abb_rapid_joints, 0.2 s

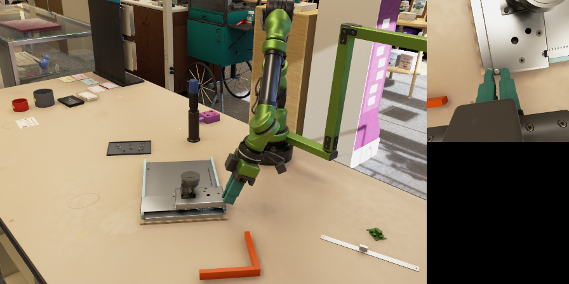R joints -41 22 -3 123 -46 39 92, 339 165 51, 30 -21 -93, -57 -82 0, 10. Camera 991 820 658, -60 -67 -44, -75 66 2
MoveAbsJ [-40.6,22.3,-3.5,122.7,-46.0,38.7,92.0], vmax, fine, tool0;
g_MoveTo 10.2;

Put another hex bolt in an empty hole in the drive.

MoveAbsJ [-40.4,21.4,-3.2,122.5,-45.7,39.8,90.8], vmax, fine, tool0;
g_MoveTo 21.2;
